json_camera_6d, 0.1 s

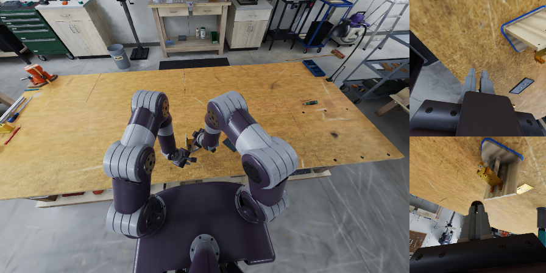R -58 -7 829, -37 -15 92, -54 83 -8, 4. L -98 151 826, 28 37 89, 44 -87 23, 12. Base. Camera 877, 0 -54 -84
{"right": {"position": [-0.058, -0.007, 0.829], "rotation": [0.752, 0.529, 0.394, -0.544, 0.835, -0.083], "gripper": 0.004}, "left": {"position": [-0.098, 0.151, 0.826], "rotation": [-0.855, -0.324, 0.404, 0.437, -0.871, 0.227], "gripper": 0.012}, "base": [0.000, 0.000, 0.000]}

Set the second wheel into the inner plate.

{"right": {"position": [-0.066, -0.003, 0.843], "rotation": [0.824, 0.534, 0.188, -0.494, 0.841, -0.222], "gripper": 0.004}, "left": {"position": [-0.098, 0.151, 0.826], "rotation": [-0.855, -0.324, 0.404, 0.436, -0.871, 0.224], "gripper": 0.012}, "base": [0.000, 0.000, 0.000]}
